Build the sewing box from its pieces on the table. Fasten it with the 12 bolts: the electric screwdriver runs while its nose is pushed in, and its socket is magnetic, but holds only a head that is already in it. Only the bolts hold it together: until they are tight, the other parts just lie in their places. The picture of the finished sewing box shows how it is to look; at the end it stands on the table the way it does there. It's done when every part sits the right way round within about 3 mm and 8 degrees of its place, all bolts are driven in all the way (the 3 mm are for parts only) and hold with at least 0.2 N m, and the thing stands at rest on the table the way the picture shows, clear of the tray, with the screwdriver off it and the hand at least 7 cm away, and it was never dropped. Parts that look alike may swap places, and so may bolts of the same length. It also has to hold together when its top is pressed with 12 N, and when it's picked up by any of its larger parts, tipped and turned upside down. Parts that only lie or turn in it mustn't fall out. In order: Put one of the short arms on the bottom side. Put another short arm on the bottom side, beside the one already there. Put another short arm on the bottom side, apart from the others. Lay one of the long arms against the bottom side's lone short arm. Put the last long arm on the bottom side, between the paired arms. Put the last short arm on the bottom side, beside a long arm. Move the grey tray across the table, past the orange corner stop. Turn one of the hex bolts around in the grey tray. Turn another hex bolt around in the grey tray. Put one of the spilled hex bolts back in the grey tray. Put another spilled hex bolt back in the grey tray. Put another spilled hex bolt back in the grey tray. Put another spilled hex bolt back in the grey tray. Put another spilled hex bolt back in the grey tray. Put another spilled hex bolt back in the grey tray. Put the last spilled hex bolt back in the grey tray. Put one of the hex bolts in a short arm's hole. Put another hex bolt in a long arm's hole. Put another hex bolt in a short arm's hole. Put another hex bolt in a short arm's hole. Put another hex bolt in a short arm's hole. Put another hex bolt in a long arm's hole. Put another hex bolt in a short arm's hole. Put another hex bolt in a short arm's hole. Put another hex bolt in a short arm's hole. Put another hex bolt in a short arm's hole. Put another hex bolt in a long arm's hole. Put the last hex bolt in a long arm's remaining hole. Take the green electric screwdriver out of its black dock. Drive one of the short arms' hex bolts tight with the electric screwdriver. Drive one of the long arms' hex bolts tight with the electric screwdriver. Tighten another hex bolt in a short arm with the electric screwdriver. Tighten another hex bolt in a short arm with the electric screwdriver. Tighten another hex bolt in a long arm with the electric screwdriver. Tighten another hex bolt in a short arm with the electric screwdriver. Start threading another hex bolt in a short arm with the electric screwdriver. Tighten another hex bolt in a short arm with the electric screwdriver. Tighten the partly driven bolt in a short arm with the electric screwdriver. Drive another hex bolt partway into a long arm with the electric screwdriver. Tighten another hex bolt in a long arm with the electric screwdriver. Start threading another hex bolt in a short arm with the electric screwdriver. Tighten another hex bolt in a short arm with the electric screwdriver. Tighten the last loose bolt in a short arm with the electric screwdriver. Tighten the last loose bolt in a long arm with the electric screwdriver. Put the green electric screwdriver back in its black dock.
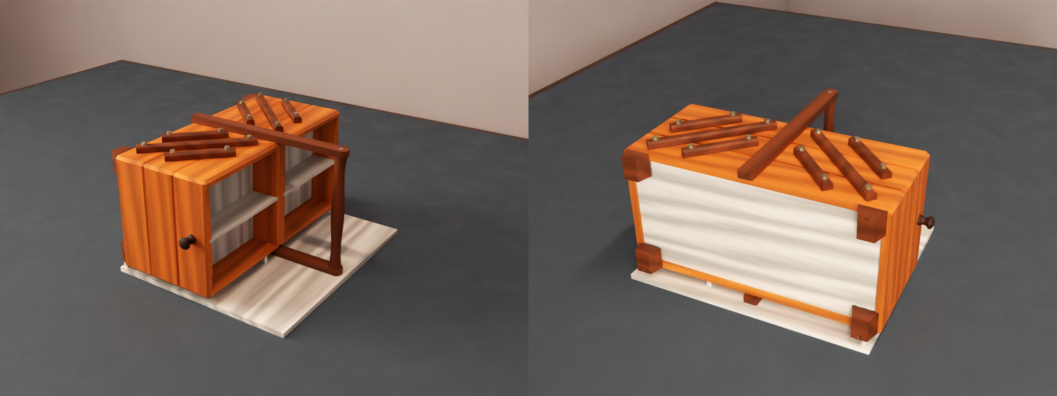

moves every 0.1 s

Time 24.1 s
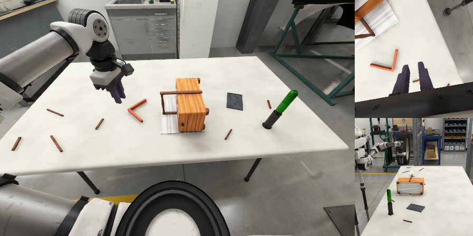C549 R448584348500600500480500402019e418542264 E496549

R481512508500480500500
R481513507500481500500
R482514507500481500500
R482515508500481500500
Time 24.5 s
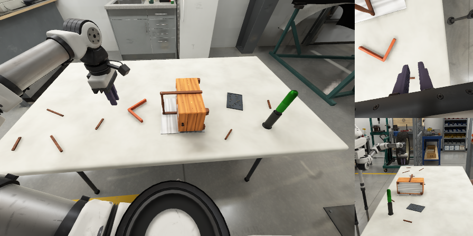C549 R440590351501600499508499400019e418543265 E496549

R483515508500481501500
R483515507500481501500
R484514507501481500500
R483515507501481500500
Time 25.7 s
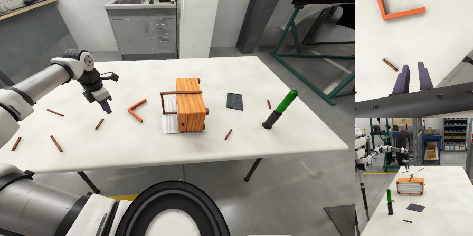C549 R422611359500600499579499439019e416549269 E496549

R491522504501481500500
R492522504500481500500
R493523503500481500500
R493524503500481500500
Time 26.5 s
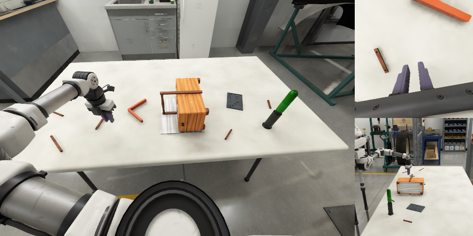C549 R417632361501600500599499484019e415557272 E496549

R499516500
R500511500
R500506500
hold
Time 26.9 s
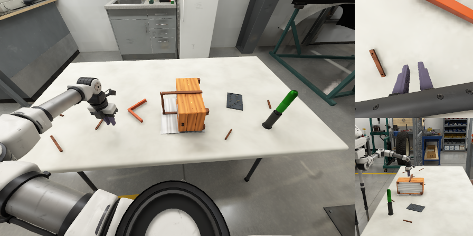C549 R417637361500600500599500486019e415559273 E496549

hold
R500500500
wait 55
R500499500
R499497501
R496495502
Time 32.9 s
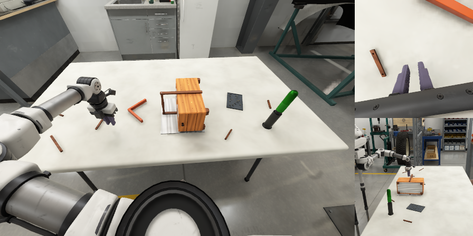C549 R416636361500600500599500486019e415559273 E496549

R490493503
R482494505
R475496507
R472501509
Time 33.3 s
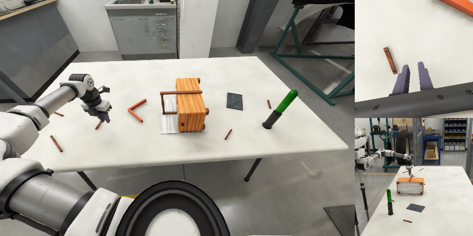C549 R408634364500600500599500486019e415560275 E496549

R470506510
R472510509
R478513506501501500500
R484514504
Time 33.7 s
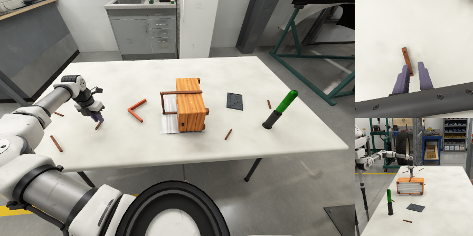C549 R398639367501600500599499485019e416564279 E496549

R491514503
R496513502
R498511500
R499509499
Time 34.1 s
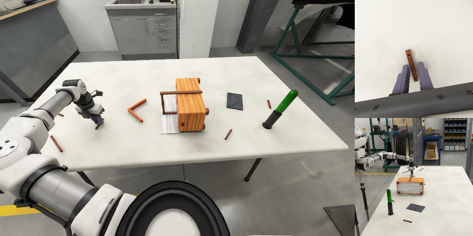C549 R396644367500600500599500485019e416568281 E496549

R500508499
R500505500
R499502500
hold
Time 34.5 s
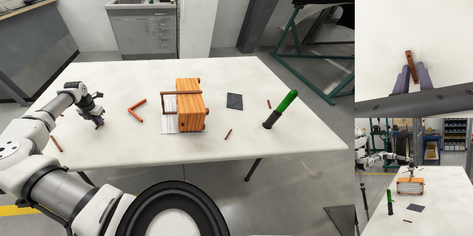C549 R396645367500600500599500485019e416569281 E496549

hold
hold
hold
R501501500
hold
R501502500
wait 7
R500501500
R500500501
R500499501
R500498500
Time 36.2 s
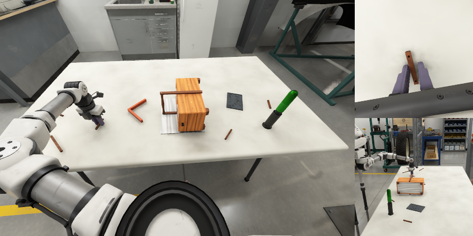C549 R396645367500600500599500485019e416569281 E496549

R501497499
R502497499
R503498500
R504499500
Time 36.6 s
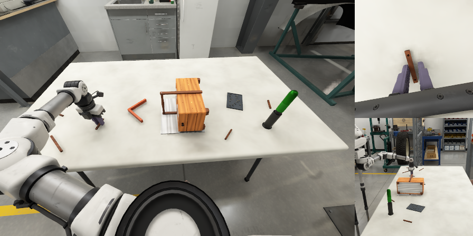C549 R397644367500600500599500485019e415568280 E496549

R504499500
R504499499
R504499499
R505499499
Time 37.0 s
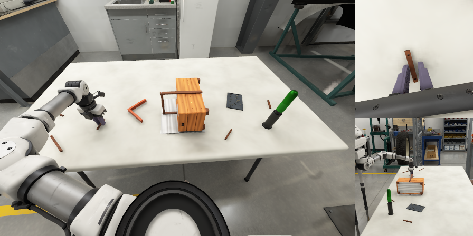C549 R398644367500600500599500485019e415568280 E496549

R505498499
R504498499
R503498499
R503499499
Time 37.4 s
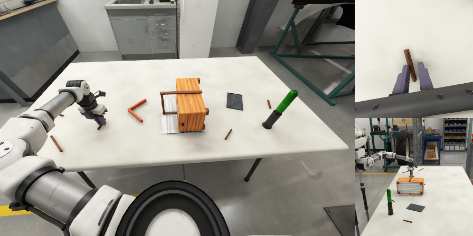C549 R400643366500600500599500485019e415567279 E496549

R504500500
R504502500
R504502500
R505502499
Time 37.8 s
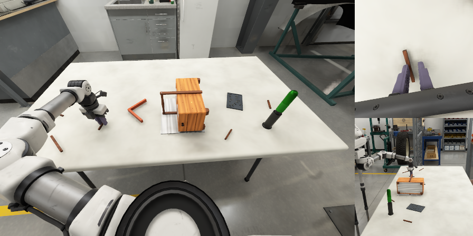C549 R401643366500600500599500485019e415566279 E496549

R505502499
R505502499
R506502499
R506502499
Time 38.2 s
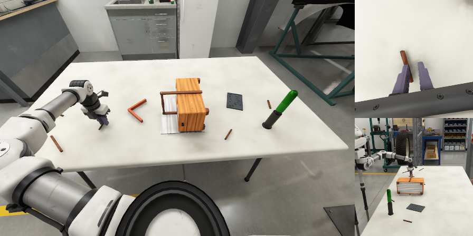C549 R404643366500600500599500485018e415566278 E496549

R505503499
R504503499
R503501500
R501499500
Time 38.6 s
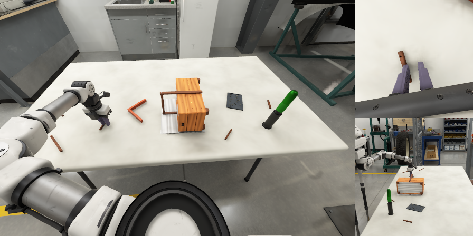C549 R405643366500600500599500485019e415566278 E496549

R501497500
R501497500
R501497500
R501496500
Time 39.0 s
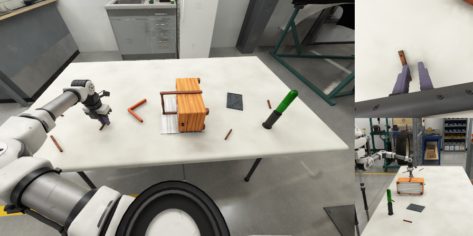C549 R406642366500600500599500485019e415565278 E496549

R501495499
R502495499
R507495499
R512494499
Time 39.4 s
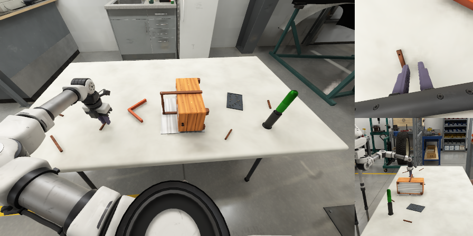C549 R408640365500600500599500485019e415564277 E496549

R519493498
R523494497
R524496496
R522498496
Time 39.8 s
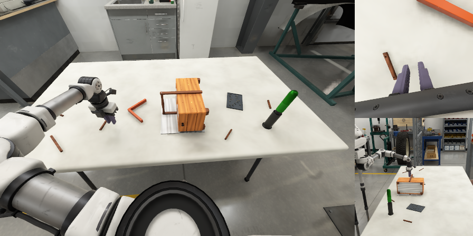C549 R417638364500600500599500485019e415561275 E496549

R519498497
R515498498
R510499499
R506500499
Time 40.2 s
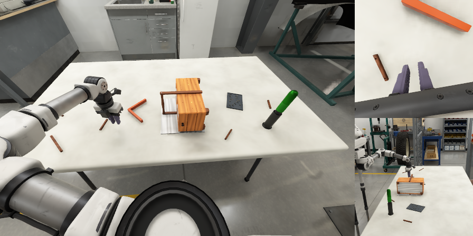C549 R422637363500600500599500485019e415559275 E496549

R503500500
hold
hold
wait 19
R499498500
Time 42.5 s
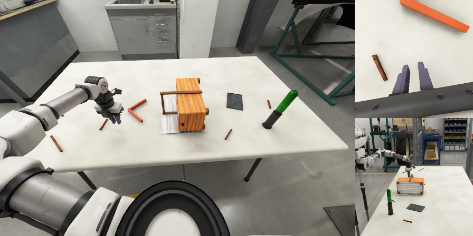C549 R423637363500600500599500485019e415559275 E496549

R497495500
R491493501
R484493503
R476496505
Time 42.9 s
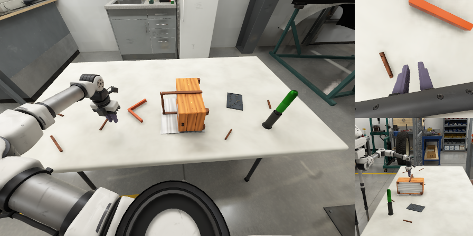C549 R418634364500600500599500485019e415559275 E496549

R470501506
R466506505
R467510504
R473513503
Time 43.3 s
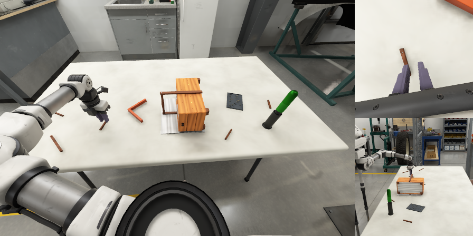C549 R405637366501600500599499485019e415562277 E496549

R482517503
R490517502
R496515500
R499511499
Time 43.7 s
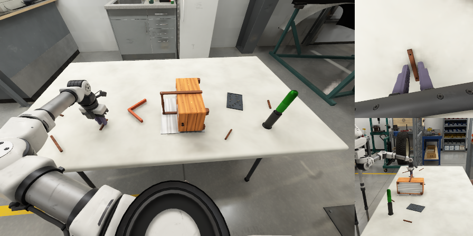C549 R401644366500600500599500485019e415567279 E496549

R500508499
R500505500
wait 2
R500500500500500500496
hold
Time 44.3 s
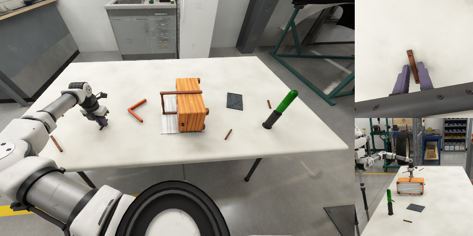C549 R401645366500600500599500485019e415568279 E496549

hold
hold
R500500500500500500496
hold
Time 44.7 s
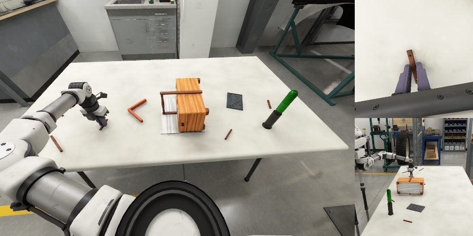C549 R401645366500600500599500485012e415568279 E496549

R500500500500500500497
hold
R500500500500500500497
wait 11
R500498500
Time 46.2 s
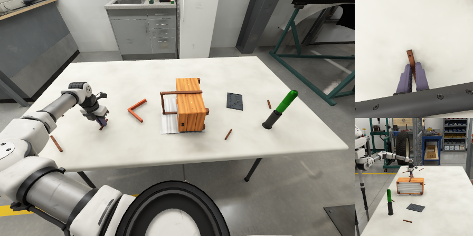C549 R401645366500600500599500485009e415568279 E496549

R500494500
R500489500
R500484500
R501477501
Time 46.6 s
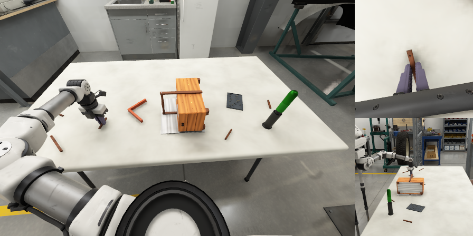C549 R401641366500600500599500485009e415566278 E496549

R504471502500501500500
R509465503500503500500
R515460505499504500500
R523458509499505500500
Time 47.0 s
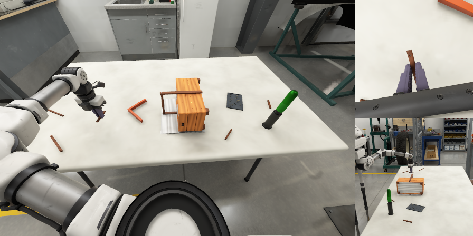C549 R403630367500600500598500483009e416558279 E496549

R530459513500507500500
R535462515500508500500
R538465515500507500500
R542469517500507499500
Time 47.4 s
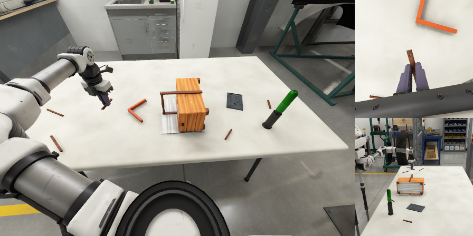C549 R418611373500600500596500472009e420550283 E496549

R543472519500507499500
R545475520500508500500
R547478520500508500500
R549480519500507500500
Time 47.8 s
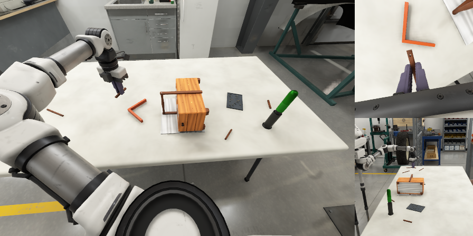C549 R437601381500600500592500462009e426545291 E496549

R548481518500507500500e515500526
R548482519500507500500
R548484519500507500500
R550486519500507500500
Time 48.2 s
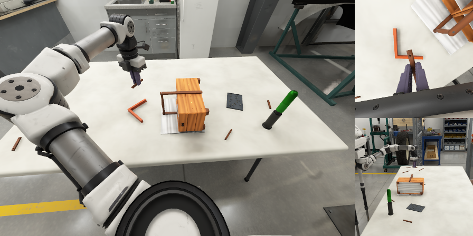C549 R454594388500600500589500454009e434544302 E496549

R552488519500507499500
R551491520500507499500
R550493520500508500500
R550495521500508500500
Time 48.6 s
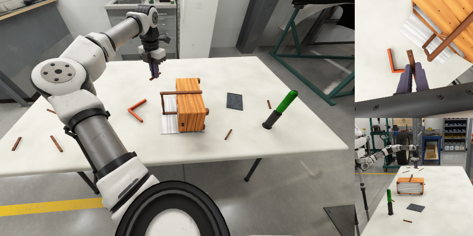C549 R478589397501600500583499444009e445543314 E496549

R550497522500507500500
R547500520501506500500
R544501518501505500500
R538503515500504500500
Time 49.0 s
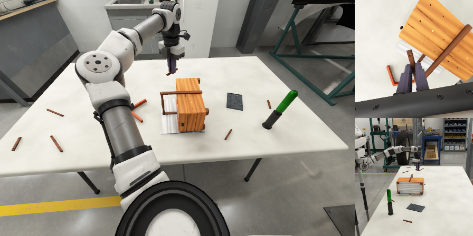C549 R495589405500600500578500437009e460544325 E496549

R533506512500503500500
R525509510
R518509507501501500500
R511509504
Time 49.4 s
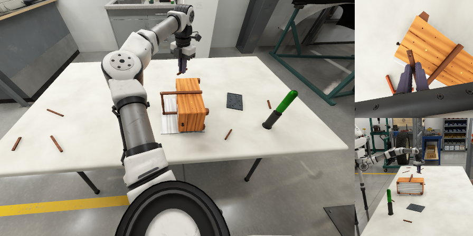C549 R508591410500600500575499434009e469547330 E496549

R506508502
R502505501
hold
hold
hold
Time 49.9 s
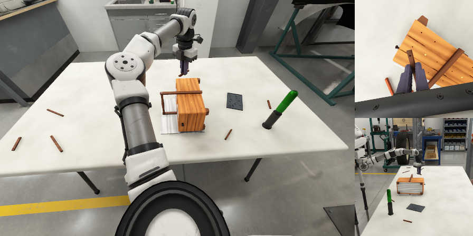C549 R510594410500600500575500434009e469548331 E496549

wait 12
R500501500
R500503500
R500507499
R501513499
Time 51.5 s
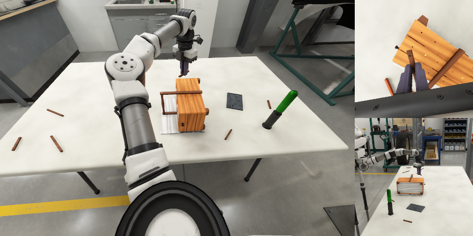C549 R510595410500600500575500434009e469548331 E496549

R502518500
R502520501
R501518501
R501514500
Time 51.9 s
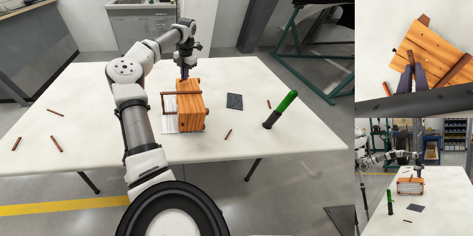C549 R511602410500600500575500434009e468552331 E496549

R500510500
R500509500
R500508500500501500500
R500506499
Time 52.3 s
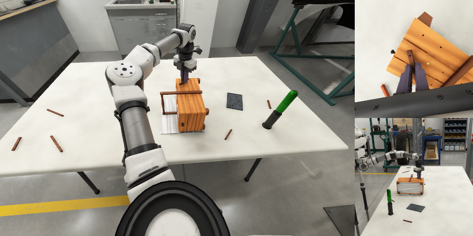C549 R511607410500600500575500434009e467553331 E496549

R500504499500500500510
hold
hold
hold
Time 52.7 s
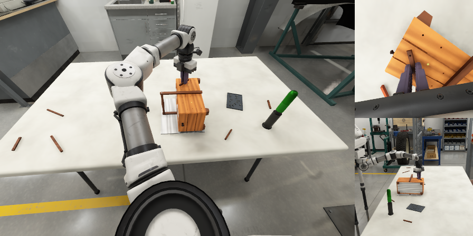C549 R511608410500600500575500434009e466554331 E496549

hold
hold
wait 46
R500498500
R500495500
